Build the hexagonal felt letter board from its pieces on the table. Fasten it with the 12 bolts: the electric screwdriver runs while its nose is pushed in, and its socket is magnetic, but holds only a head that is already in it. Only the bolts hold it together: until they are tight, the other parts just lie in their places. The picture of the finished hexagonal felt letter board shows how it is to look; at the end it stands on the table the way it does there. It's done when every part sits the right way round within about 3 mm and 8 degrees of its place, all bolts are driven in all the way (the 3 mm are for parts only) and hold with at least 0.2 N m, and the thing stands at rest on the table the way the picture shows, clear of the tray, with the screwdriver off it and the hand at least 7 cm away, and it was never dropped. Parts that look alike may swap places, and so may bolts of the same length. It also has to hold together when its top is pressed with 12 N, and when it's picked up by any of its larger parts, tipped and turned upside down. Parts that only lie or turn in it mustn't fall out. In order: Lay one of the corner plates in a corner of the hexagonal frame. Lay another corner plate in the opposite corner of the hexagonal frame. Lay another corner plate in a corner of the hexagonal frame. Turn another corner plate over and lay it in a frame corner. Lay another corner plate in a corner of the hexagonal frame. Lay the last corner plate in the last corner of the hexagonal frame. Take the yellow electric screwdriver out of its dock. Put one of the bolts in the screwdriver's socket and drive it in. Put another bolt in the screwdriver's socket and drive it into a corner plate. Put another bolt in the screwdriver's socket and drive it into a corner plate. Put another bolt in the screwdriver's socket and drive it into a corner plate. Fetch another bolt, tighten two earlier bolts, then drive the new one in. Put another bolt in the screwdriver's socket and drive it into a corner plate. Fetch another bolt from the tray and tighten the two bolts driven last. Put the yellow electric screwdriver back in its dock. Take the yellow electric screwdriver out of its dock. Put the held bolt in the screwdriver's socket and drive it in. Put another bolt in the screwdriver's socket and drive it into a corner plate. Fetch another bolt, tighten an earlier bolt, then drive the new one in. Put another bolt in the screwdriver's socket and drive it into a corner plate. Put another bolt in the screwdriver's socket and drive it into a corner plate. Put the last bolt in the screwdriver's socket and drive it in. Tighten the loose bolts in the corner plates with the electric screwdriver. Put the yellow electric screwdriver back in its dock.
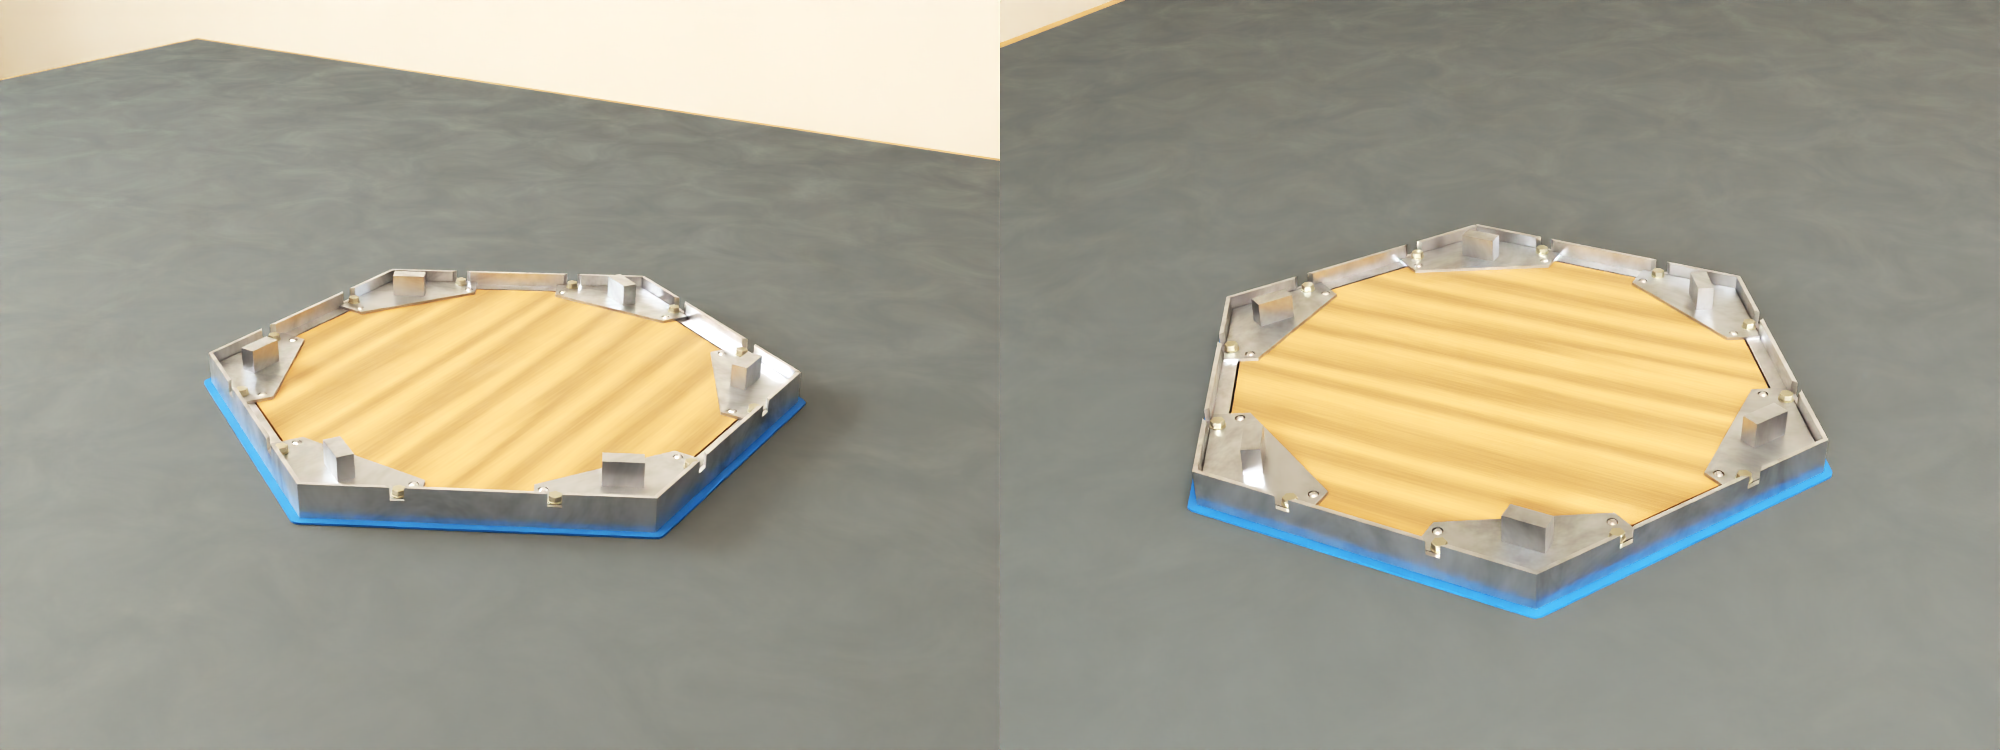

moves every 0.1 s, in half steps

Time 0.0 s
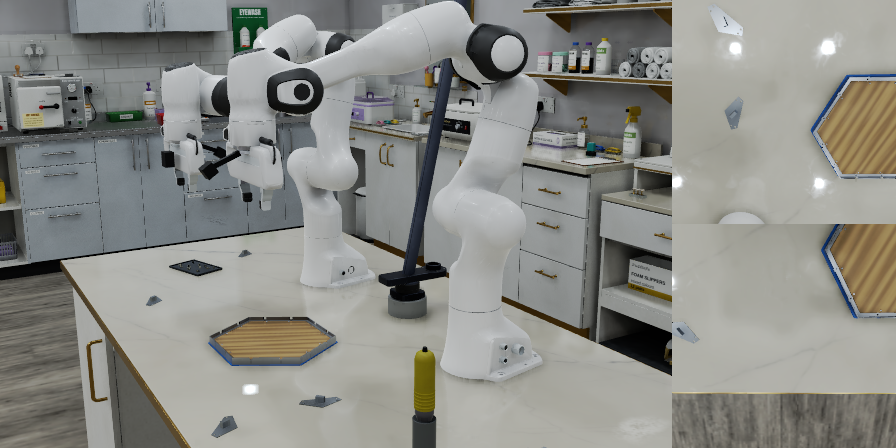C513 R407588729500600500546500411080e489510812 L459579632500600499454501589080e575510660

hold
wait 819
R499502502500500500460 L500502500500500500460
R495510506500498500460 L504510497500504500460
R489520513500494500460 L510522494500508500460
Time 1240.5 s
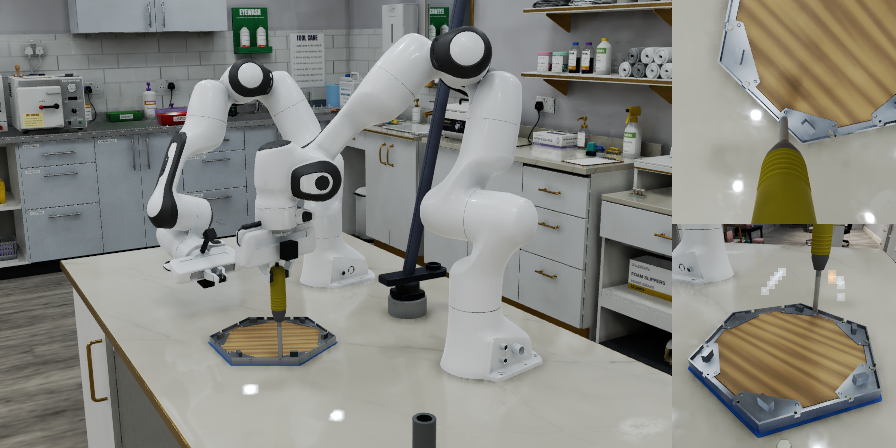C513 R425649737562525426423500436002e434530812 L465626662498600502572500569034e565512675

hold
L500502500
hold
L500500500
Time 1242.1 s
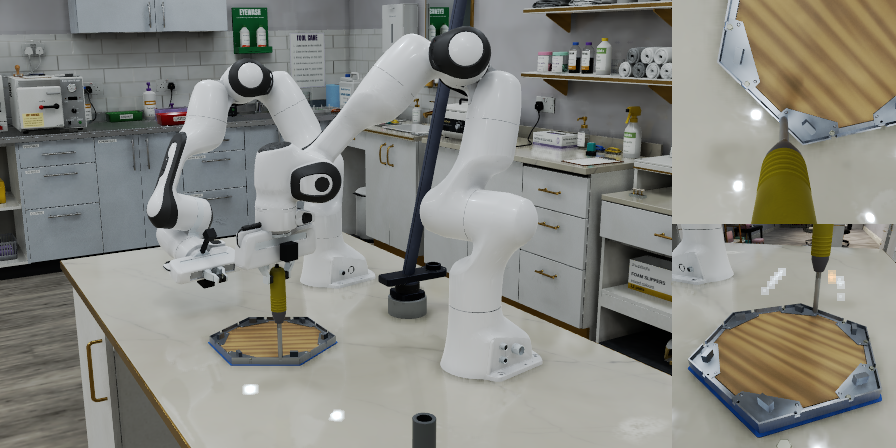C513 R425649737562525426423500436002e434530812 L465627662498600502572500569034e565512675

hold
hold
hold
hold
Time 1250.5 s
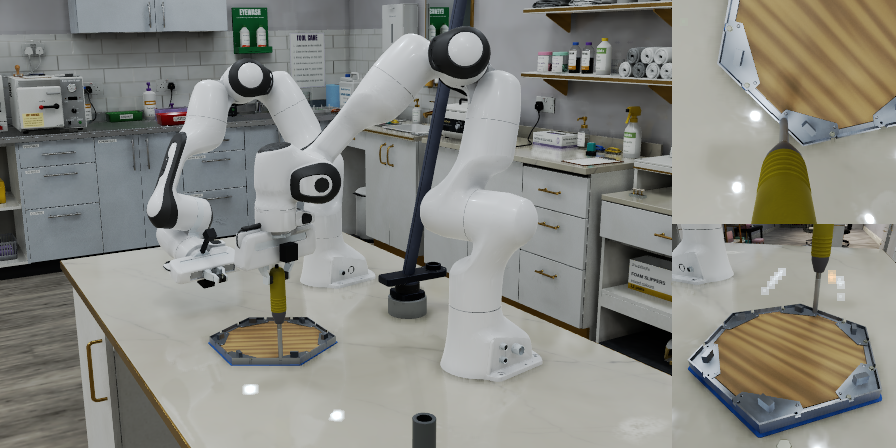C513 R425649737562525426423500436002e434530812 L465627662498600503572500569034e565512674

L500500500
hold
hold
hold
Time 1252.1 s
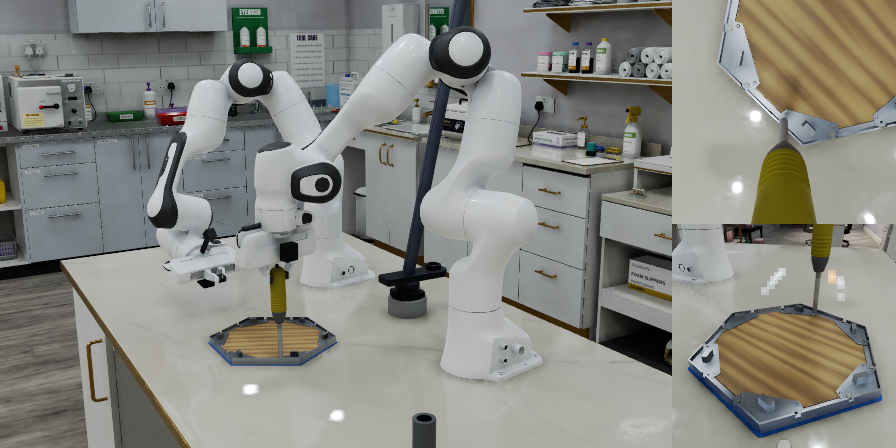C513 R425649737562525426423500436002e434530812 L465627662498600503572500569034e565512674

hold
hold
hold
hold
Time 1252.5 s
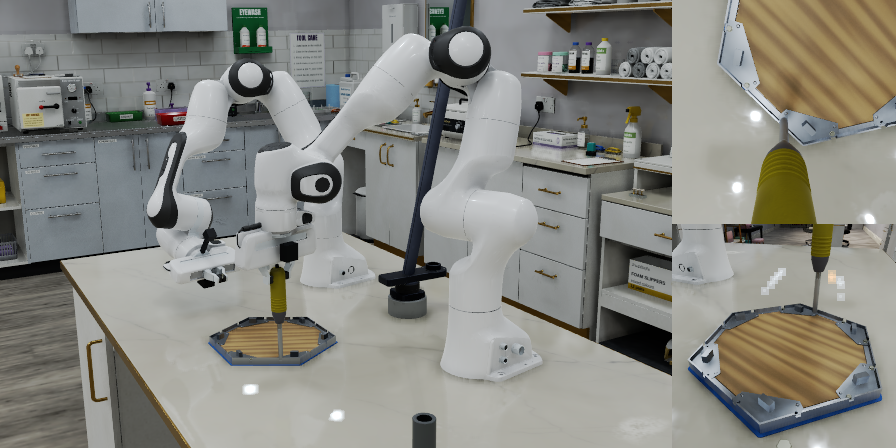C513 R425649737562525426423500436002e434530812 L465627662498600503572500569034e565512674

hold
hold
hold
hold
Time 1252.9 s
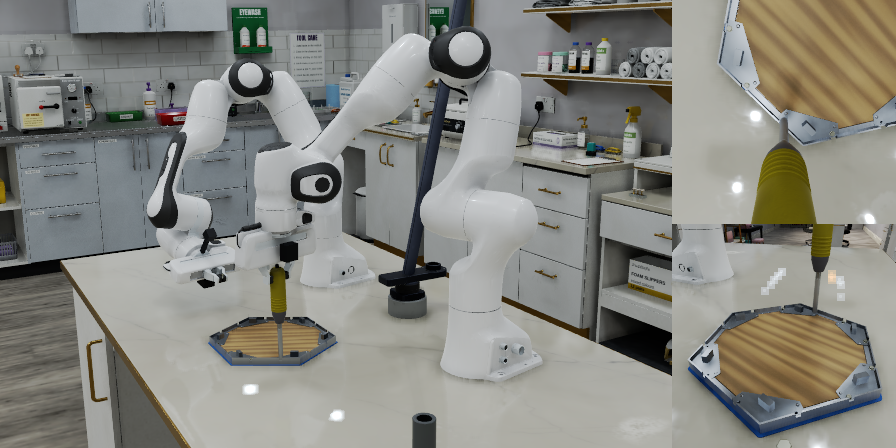C513 R425649737562525426423500436002e434530812 L465627662498600503572500569034e565512674

L500508500
L500512500
L500506500
L499496502
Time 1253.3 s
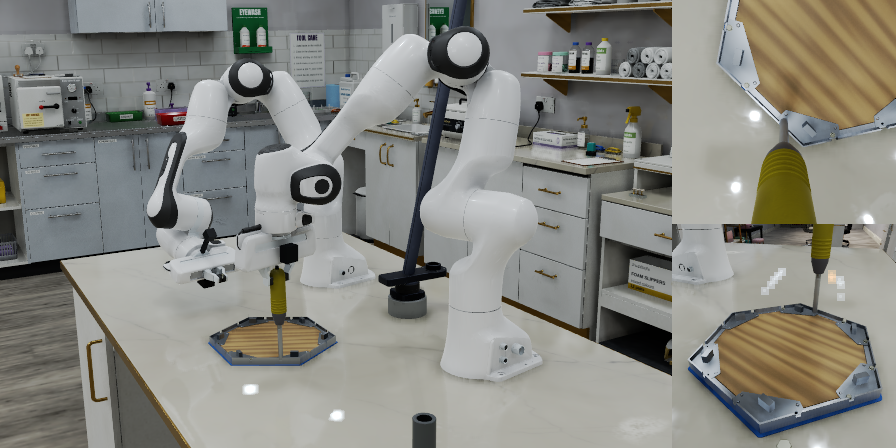C513 R425649737562525426423500436002e434530812 L465628662497600503572500570033e564512674

L501496503
L500498500
hold
hold
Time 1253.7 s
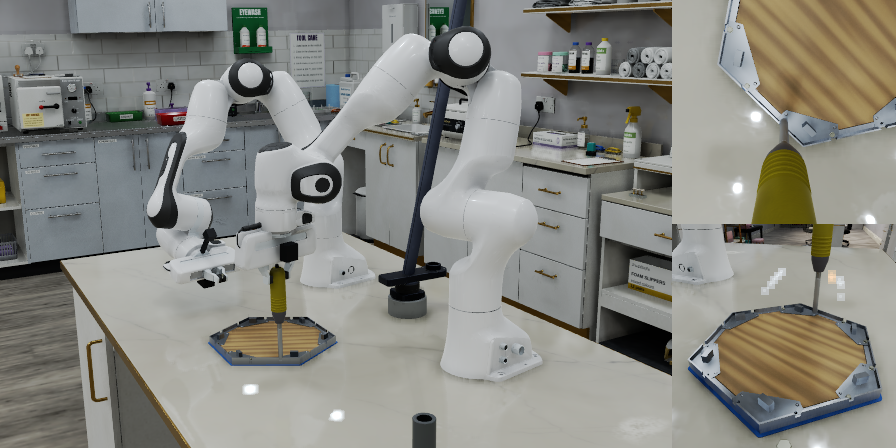C513 R425649737562525426423500436002e434530812 L465627662497600503572500569034e565512674

hold
hold
hold
hold
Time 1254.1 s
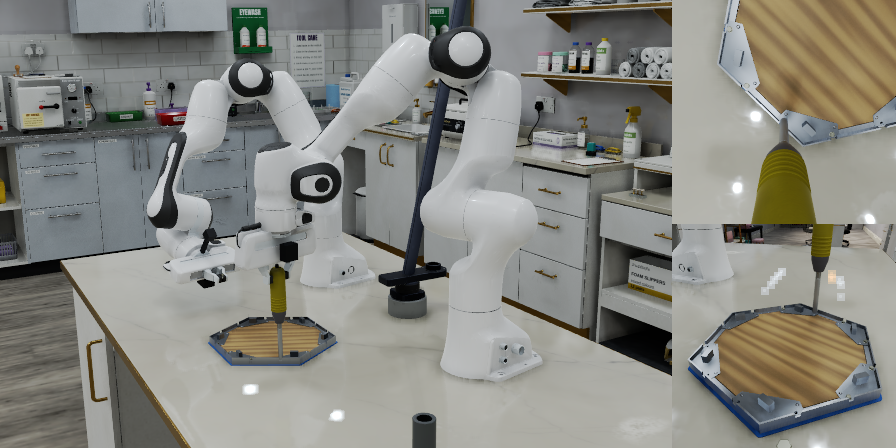C513 R425649737562525426423500436002e434530812 L465627662497600503572500569034e565512674

hold
hold
hold
hold
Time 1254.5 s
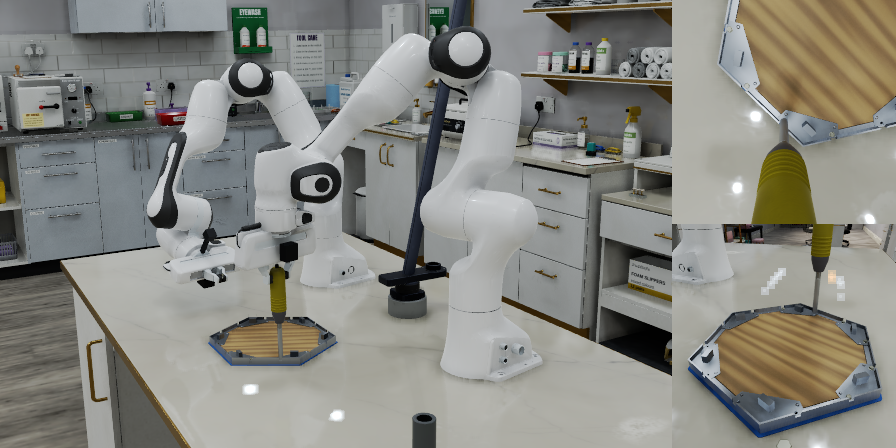C513 R425649737562525426423500436002e434530812 L465627662497600503572500569034e565512674

hold
hold
hold
hold
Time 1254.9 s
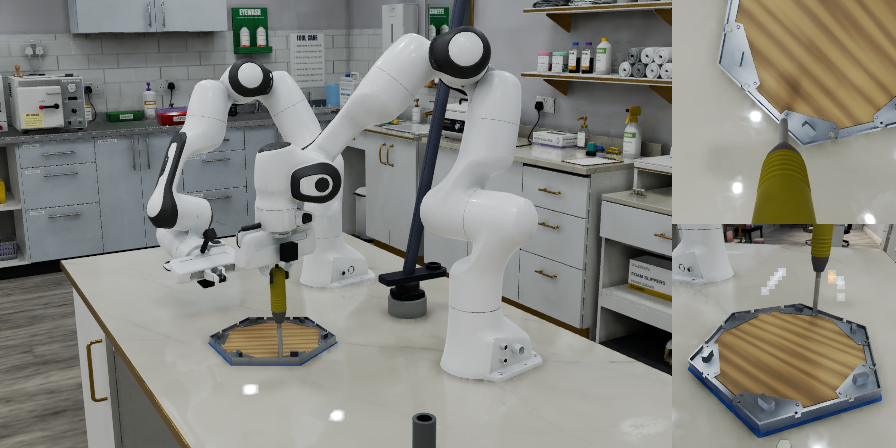C513 R425649737562525426423500436002e434530812 L465627662497600503572500569034e565512674

hold
hold
hold
hold
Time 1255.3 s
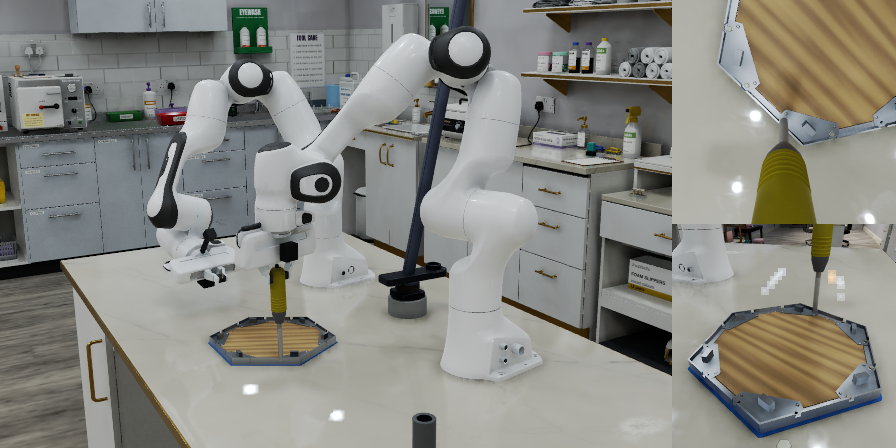C513 R425649737562525426423500436002e434530812 L465627662498600503572500569034e565512674

L500502500
L500500500
hold
hold
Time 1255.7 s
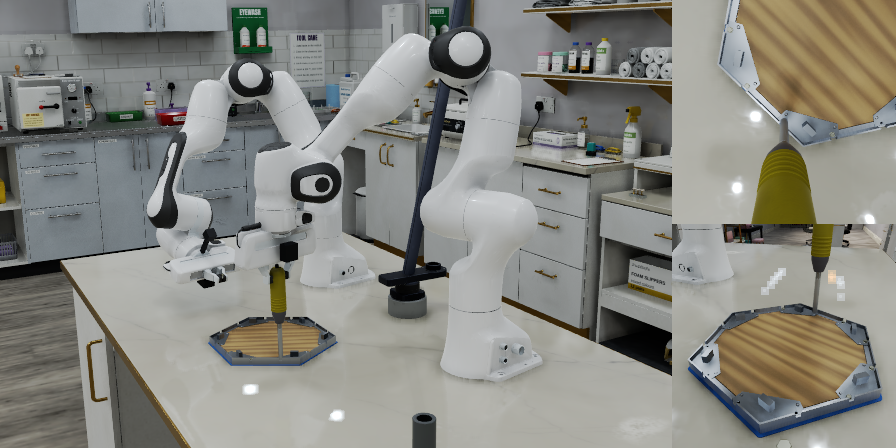C513 R425649737562525426423500436002e434530812 L465627662497600503572500569034e565512674

hold
hold
L500504500
L500506500e494502504
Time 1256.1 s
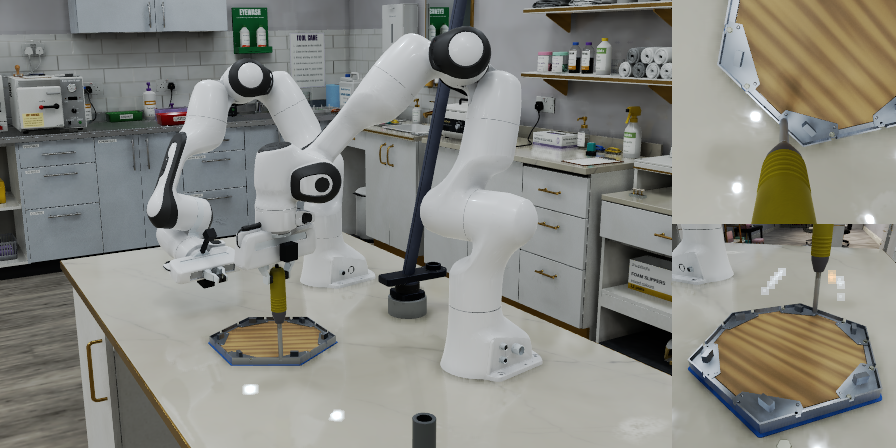C513 R425649737562525426423500436002e434530812 L465627663497600503572500569034e565512674

L500510500
L502512501
L502506501
L502498501
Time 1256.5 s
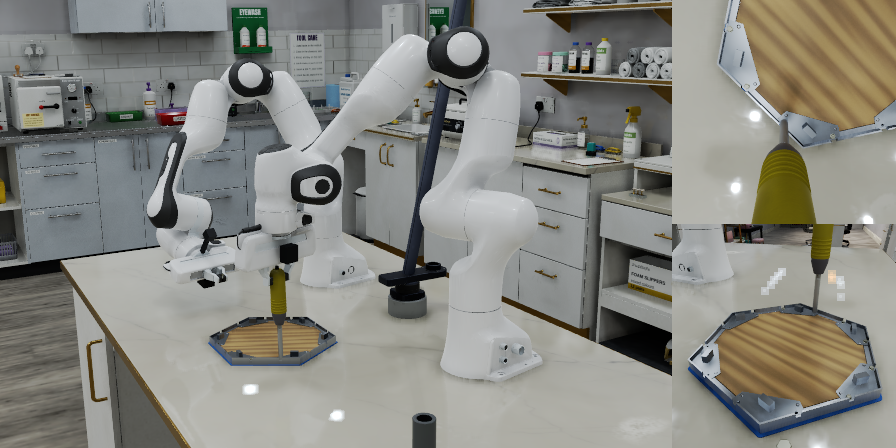C513 R425649737562525426423500436002e434530812 L465628663497600503572500569034e564512674

L500496500
L501498498
L501500498
hold
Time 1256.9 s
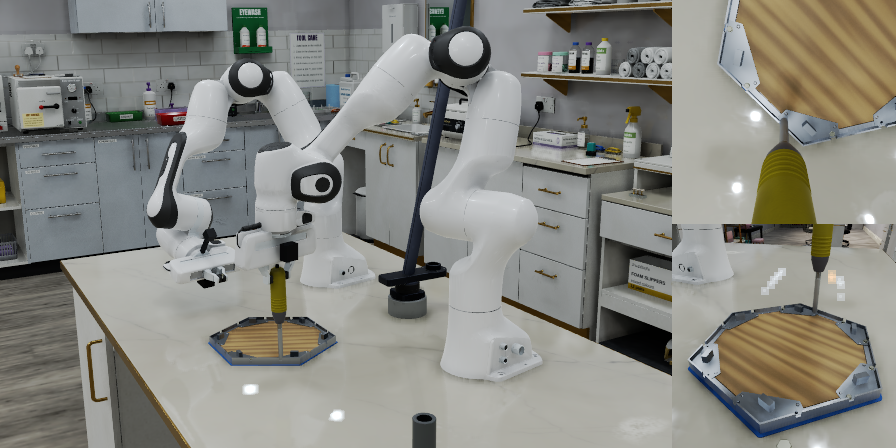C513 R425649737562525425423500436002e434530812 L465627662497600503572500569034e565512675

hold
hold
L500500500
hold
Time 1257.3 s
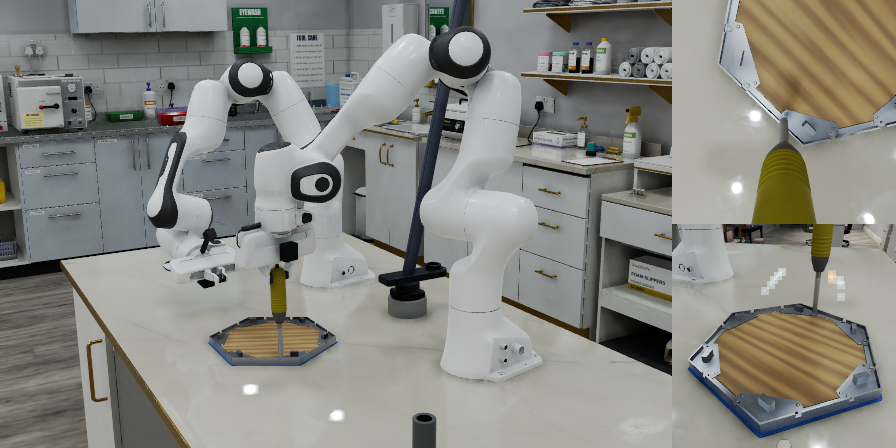C513 R425649737562525426423500436002e434530812 L465627662497600503572500569034e565512675

hold
hold
hold
hold
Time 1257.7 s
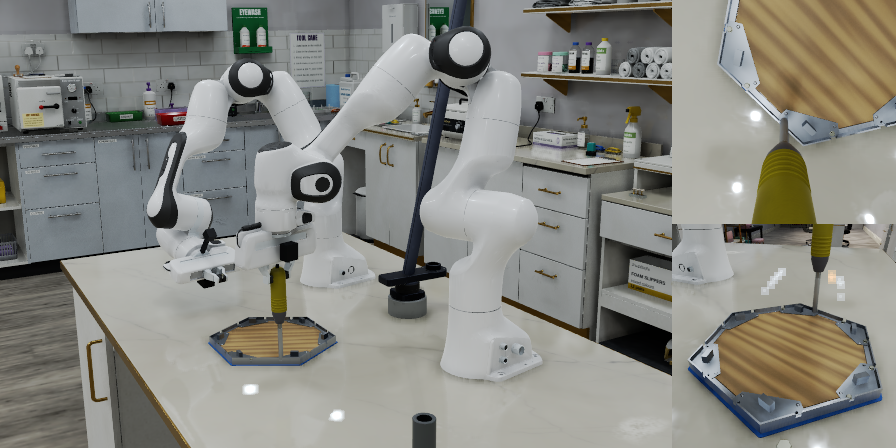C513 R425649737562525426423500436002e434530812 L465627662498600503572500569034e565512675

hold
hold
hold
L500500500
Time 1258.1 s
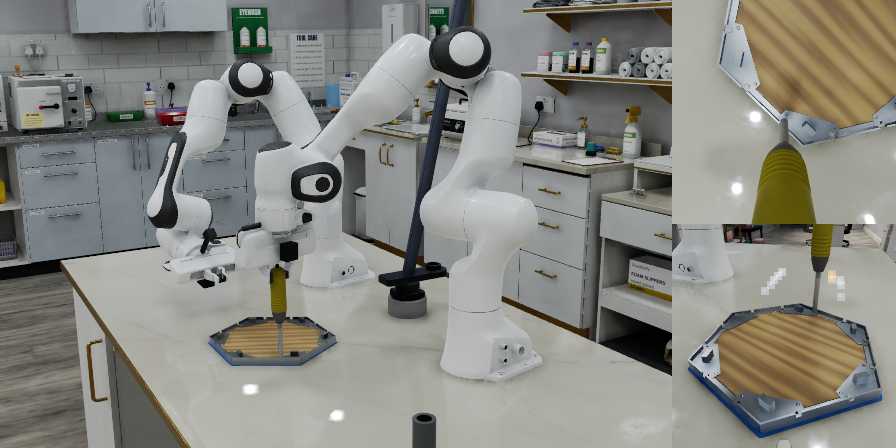C513 R425649737562525426423500436002e434530812 L465627662497600503572500569034e565512675

L500498500
L500494500
L499484502
L497474501
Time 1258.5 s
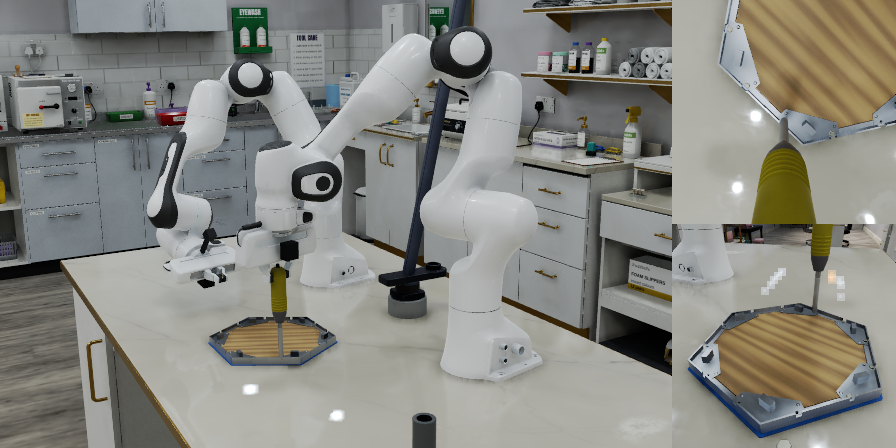C513 R425649737562525426423500436002e434530812 L465626662497600503572500569034e566512676

L496468500
L498472499
L499478502
L499484502
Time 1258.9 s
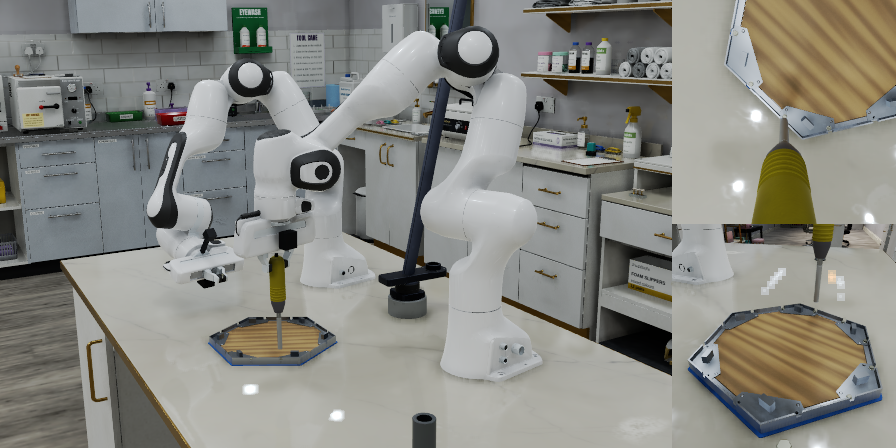C513 R425649737562525425423500436002e434530812 L465620663497600503572500569034e569513678

hold
hold
hold
hold
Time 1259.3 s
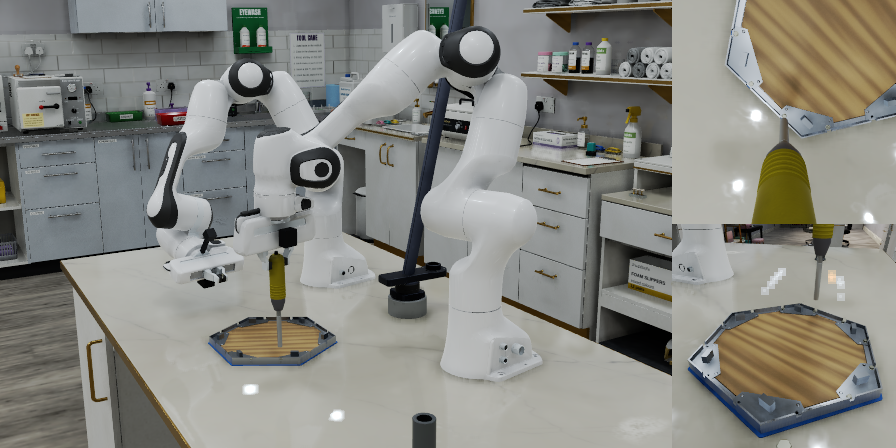C513 R425649737562525426423500436002e434530812 L465619663497600503572500569034e570513679

hold
hold
hold
hold
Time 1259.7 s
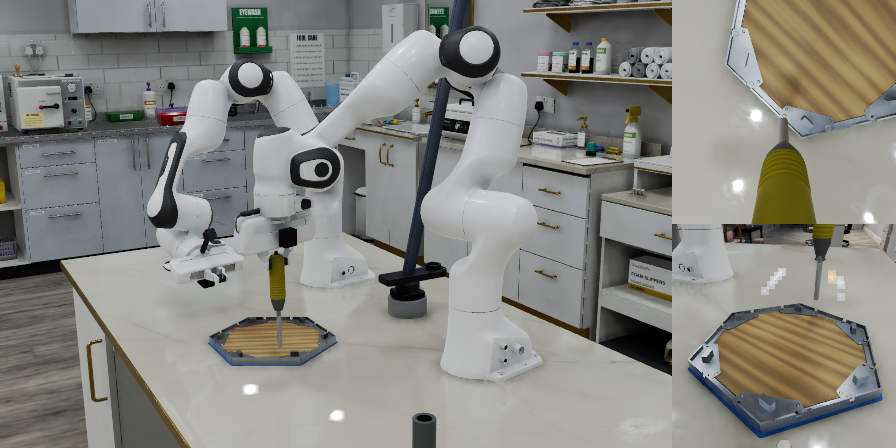C513 R425649737562525426423500436002e434530812 L465619663497600503572500569034e570513679

hold
hold
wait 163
L498496499
L498488499
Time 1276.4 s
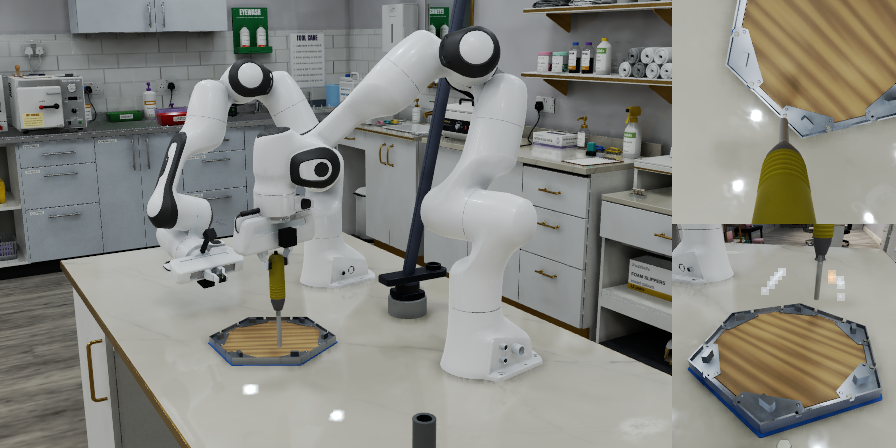C513 R425649737562525426423500436002e434530812 L465619663497600503572500569034e570513679

L501476498
L501464489498494499500
L500458478498488499500
L500460455501480498500e510506516
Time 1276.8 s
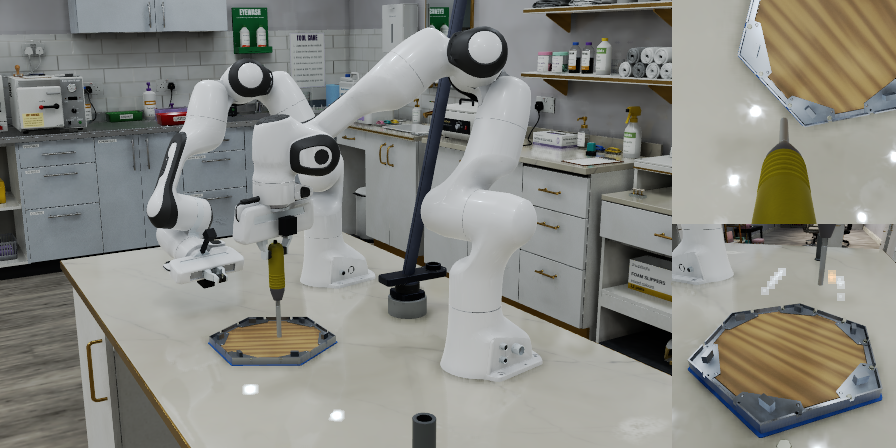C513 R425649737562525425423500436002e434530812 L465613660497600502569500572034e573514681

L502466438501472498500
L505476420500464500500
L506484409498460499500
L512490401498458499500
